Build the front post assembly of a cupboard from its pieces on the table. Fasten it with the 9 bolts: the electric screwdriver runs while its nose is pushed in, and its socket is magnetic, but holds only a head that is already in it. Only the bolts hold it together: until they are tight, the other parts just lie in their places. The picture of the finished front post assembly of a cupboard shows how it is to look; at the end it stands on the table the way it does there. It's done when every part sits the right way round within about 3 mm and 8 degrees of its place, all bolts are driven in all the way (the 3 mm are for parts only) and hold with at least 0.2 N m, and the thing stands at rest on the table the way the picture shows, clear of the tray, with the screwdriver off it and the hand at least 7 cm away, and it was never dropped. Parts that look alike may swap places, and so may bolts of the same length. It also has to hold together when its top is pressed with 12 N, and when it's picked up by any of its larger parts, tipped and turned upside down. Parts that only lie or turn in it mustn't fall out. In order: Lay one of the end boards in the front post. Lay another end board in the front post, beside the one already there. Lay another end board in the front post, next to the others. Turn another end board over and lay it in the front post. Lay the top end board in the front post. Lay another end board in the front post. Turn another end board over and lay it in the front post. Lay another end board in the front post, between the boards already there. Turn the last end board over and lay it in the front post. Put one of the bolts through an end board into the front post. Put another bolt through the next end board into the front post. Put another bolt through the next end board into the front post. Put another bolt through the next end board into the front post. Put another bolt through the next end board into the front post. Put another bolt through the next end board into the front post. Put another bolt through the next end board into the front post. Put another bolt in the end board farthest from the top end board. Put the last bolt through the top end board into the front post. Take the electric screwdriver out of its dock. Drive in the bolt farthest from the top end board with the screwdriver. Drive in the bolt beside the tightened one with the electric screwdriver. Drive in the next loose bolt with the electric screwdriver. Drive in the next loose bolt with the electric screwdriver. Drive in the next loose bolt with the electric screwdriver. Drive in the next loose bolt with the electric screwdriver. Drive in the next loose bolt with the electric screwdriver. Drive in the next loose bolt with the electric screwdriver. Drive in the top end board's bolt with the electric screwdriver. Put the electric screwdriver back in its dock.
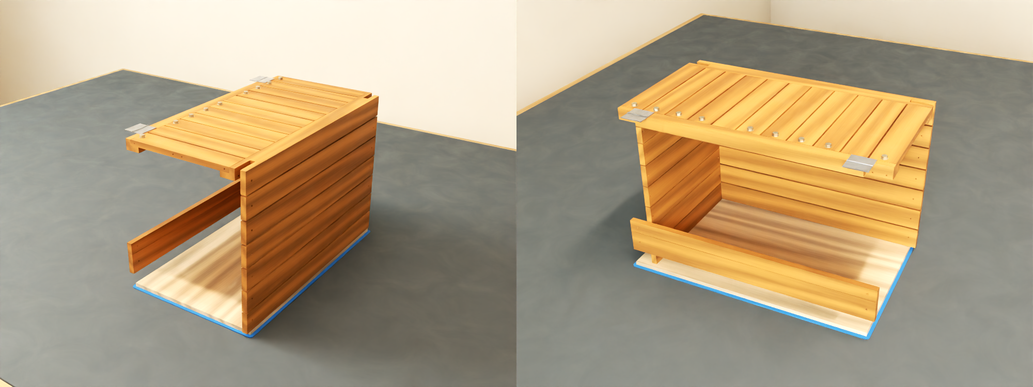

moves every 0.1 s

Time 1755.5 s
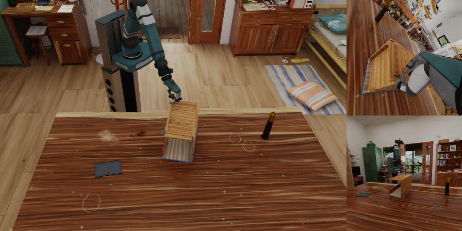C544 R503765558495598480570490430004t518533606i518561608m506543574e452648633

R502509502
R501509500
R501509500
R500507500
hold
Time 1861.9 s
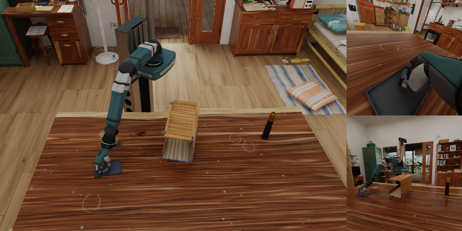C544 R406819466526586457419495441000t517542606i519553607m506544566e436713565

R498500507
R499500507
R499501507
R498500506500501500500
R498500506
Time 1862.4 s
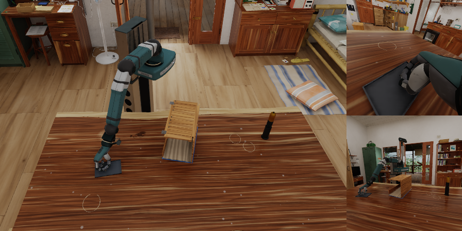C544 R405819470525586457419495442000t517542606i519553607m506544566e436711566

R498500507
R498500507500501500500
R498501507
R497500506
R497500506500501500500
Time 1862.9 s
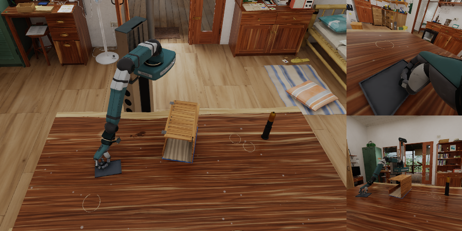C544 R404819474525586456418495443000t517542606i519553607m506544566e435708566

R497499506
R498498506
R499497505
R499495503500500500500
R500490501
